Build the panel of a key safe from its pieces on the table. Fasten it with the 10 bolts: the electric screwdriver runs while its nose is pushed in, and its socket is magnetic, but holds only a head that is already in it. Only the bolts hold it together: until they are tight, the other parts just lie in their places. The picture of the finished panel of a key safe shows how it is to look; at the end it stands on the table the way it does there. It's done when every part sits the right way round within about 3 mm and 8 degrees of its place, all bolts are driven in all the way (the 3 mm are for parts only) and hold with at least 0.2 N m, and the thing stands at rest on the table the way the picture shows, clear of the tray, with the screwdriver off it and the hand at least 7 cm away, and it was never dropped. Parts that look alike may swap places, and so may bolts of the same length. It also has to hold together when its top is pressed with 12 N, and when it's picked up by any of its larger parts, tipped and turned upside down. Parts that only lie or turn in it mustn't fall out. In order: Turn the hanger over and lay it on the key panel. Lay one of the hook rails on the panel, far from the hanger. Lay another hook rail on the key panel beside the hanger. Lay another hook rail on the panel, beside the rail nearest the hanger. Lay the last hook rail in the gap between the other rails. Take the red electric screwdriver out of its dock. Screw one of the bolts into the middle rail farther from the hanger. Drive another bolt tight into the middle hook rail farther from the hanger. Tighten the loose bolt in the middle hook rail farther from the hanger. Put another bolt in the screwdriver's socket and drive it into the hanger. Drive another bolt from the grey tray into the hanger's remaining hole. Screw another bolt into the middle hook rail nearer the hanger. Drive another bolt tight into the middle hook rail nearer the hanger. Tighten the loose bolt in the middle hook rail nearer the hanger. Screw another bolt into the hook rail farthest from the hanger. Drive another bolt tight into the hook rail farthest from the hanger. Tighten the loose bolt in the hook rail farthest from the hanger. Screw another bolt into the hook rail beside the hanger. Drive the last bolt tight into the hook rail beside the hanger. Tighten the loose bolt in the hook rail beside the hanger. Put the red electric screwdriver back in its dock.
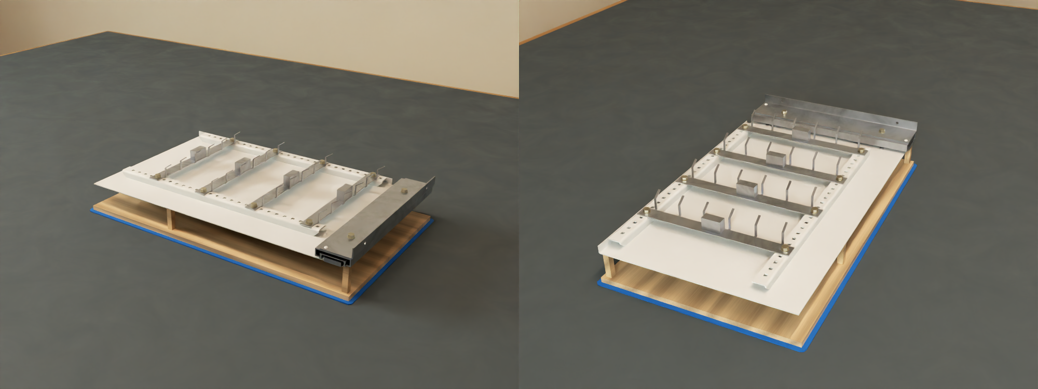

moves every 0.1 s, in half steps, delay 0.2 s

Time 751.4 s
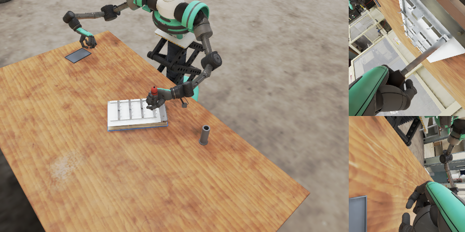C547 R376757627504583445600501508001t518535606i518560608m506543574r490540566l478539560e397736710 L479736481438514423575484436000t535436603i520462567m506464567r491468562l478469560e566732574

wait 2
Ll500492488
hold
L500514500
hold
Lr499489495
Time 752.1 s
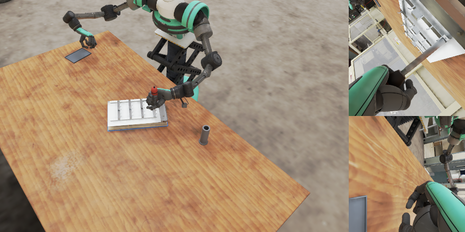C547 R376757627504583445600501508001t518535606i518560608m506543574r490540566l478539560e397736710 L479736481438514423575484436000t535436603i520462567m505464567r491468562l478469560e566732574

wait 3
L500510500
L499504499
L497498500
L499492501l501492488
L500486500i500492490
L500478500m500490493
L500468500
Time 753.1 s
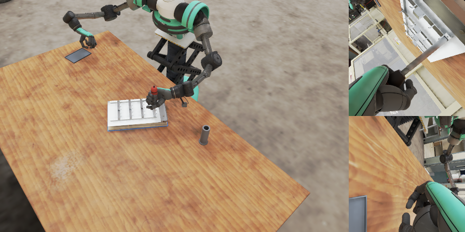C547 R376757627504584445600501508001t518535606i518560608m506543574r490540566l478539560e397736710 L479735481438514423575484436000t535436603i520462567m505464567r491468562l478469560e566731574

L500470500
L500482500m500490492
L501490499
hold
L501498501500500500500
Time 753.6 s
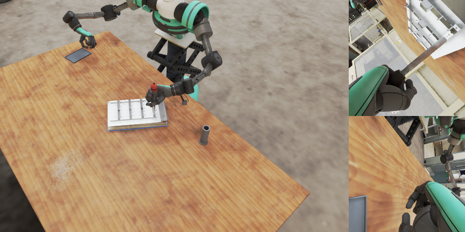C547 R376757627504584445600501508001t518535606i518560608m506543574r490540566l478539560e397736710 L479730480438513423575483436000t535436603i520462567m506463567r491467563l478469561e566730573

hold
hold
hold
hold
hold
hold
Li501492489
hold
hold
hold
Li500492489
hold
hold
Lm499490492
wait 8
Lm500490492
hold
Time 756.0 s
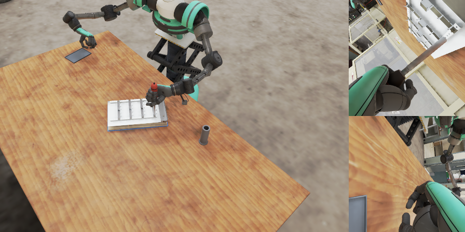C547 R376757627504584445600501508001t518535606i518560608m506543574r490540566l478539560e397736710 L479729480437512423575483436000t535436603i520462567m506464567r491467563l478469561e566730573

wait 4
L501496501
L501488501
L500476503l500492488
L492462515
L481454532501502499500
L464458555501504499500e524488502
L451466573500504500500i501492488
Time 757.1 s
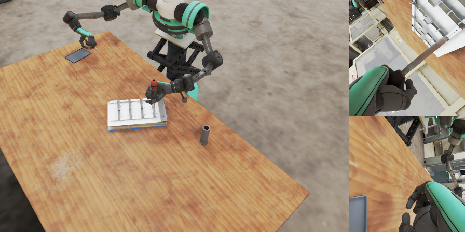C547 R376757627504584445600501508001t518535606i518560608m506543574r490540566l478539560e397736710 L478724482437512423575483436000t535436603i520462567m506464567r491467563l478469561e567729573

L442476584500504500500
L442476584500504500500
L445478584500504500500e515488502
L446478583500504500500l500492487
L446478583501506499500
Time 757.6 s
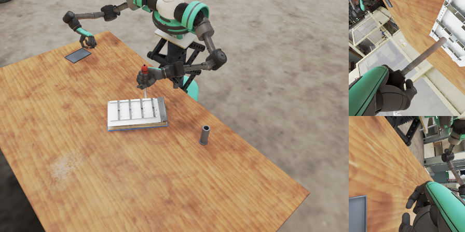C547 R376757627504584445600501508001t518535606i518560608m506543574r490540566l478539560e397736710 L465717501435512425573483434000t535436603i520462567m506464567r491467562l478469561e573727574

L445478582501506499500
L445478582
L445478582500504500500r498490495
L446478583500506500500
L448482582
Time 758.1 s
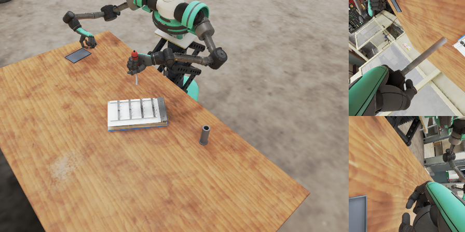C547 R376757627504584445600501508001t518535606i518560608m506543574r490540566l478539560e397736710 L451712521433513427571483432000t535436603i520462567m506464567r491467562l478469561e573725573

L455486569501504499500l501492487e473500492
L467488553
L482492531
hold
Li500492489
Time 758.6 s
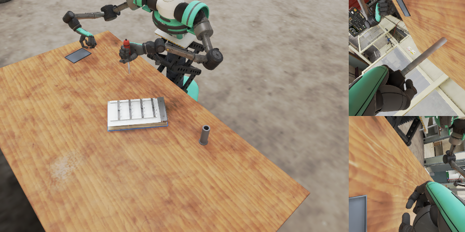C547 R375757627504584445600501508001t518535606i518560608m506543574r490540566l478539560e397736710 L440709538431512429569482430000t535436603i520462567m506464567r490468562l478469560e566725571

hold
hold
hold
B499504501
B498511503
B497520505
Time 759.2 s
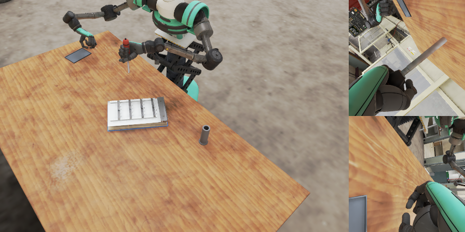C547 R376757627504584445600501508001t518535606i518560608m506543574r490540566l478539560e397736710 L439709539431513429569482430000t535436603i520462567m506464567r490468563l478469561e566725571

B497528507
Lr499489495 B495537508
B494544510
B493550512
B492555514
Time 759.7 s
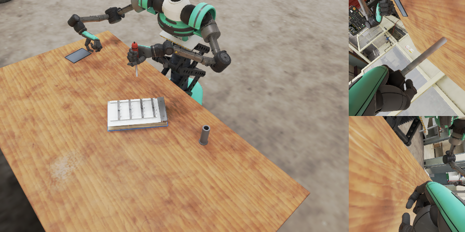C547 R388757617505583445599501510001t518535606i518560608m506543574r490540566l478539560e406736702 L454709530432513427570482431000t535436603i520462567m506464567r491468563l478469561e577725566

B491560514
B491564515
B491566516
B490567517
B490567516
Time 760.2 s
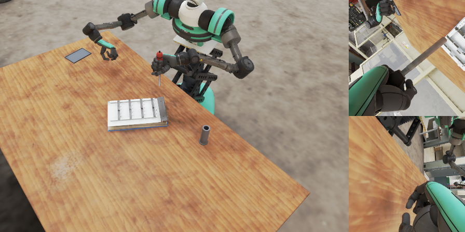C547 R418757596508583445599501515001t518535606i518560608m506543574r490540566l478539560e430736683 L487709512436513424574482435000t535436603i520462567m506464567r491467563l478469561e608725555

L500496503 B490567516
B491564515
B491561515
B492556514
B493551512
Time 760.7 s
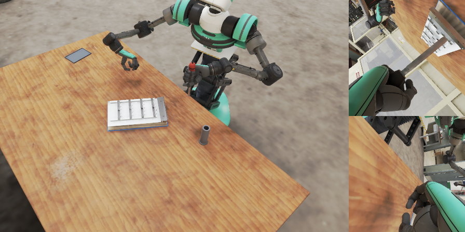C547 R452757573510584446598501521001t518535606i518560608m506543574r490540566l478539560e460736661 L527709494440513421577483439000t535436603i520462567m506464567r491467563l478469561e644725543

B494544511
B495538509
B496530507
Li501492489 B497521505
B498512503
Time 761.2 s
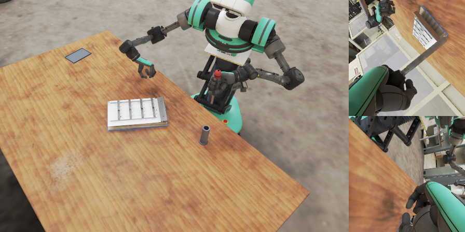C547 R477757559512584447597501524001t518535606i518560608m506543574r490540566l478539560e483736646 L554709483443513419580483442000t535436603i520462567m506464567r491467563l478469561e672725536

Lm499490493
hold
hold
hold
hold
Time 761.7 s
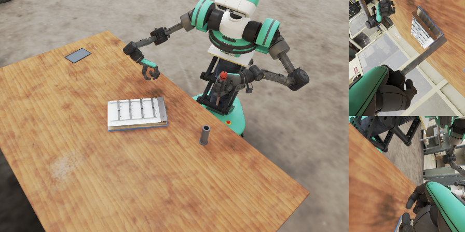C547 R481757556513584447597501525001t518535606i518560608m506543574r490540566l478539560e488736642 L559709481444513418580482443000t535436603i520462567m505463567r491467563l478469561e678725534

hold
hold
Lm500490492
Li500492489
hold
